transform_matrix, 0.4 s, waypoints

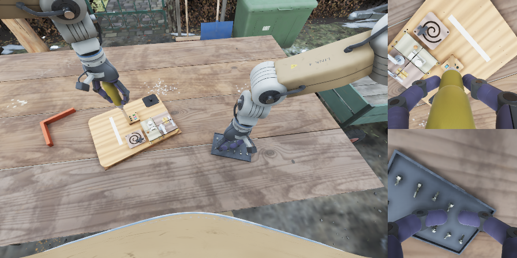R 363 -127 17, -4 11 -99, -31 94 12, 11, tips 0 -14 129, 0 14 130. L 471 257 164, -1 1 -100, 19 98 1, 26, tips 0 20 146, 0 -22 146. Base. Head 0 57. Camera 95 0 569, 54 0 -84, 0 -100 0
right matrix: -0.949 -0.312 -0.045 0.363 -0.315 0.942 0.113 -0.127 0.007 0.121 -0.993 0.017; gripper: 0.011; thumb: 0.000 -0.014 0.129; index: 0.000 0.014 0.130
left matrix: -0.982 0.190 -0.011 0.471 0.190 0.982 0.013 0.257 0.013 0.010 -1.000 0.164; gripper: 0.026; thumb: 0.000 0.020 0.146; index: 0.000 -0.022 0.146
base: 0.000 0.000 0.000
head: -0.001 0.994

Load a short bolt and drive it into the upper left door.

right matrix: -0.949 -0.312 -0.045 0.364 -0.315 0.943 0.112 -0.127 0.007 0.120 -0.993 0.017; thumb: 0.000 -0.013 0.130; index: 0.000 0.013 0.130
left matrix: -0.982 0.190 -0.012 0.471 0.190 0.982 0.013 0.257 0.014 0.010 -1.000 0.161; gripper: 0.011; thumb: 0.000 0.018 0.146; index: 0.000 -0.019 0.146
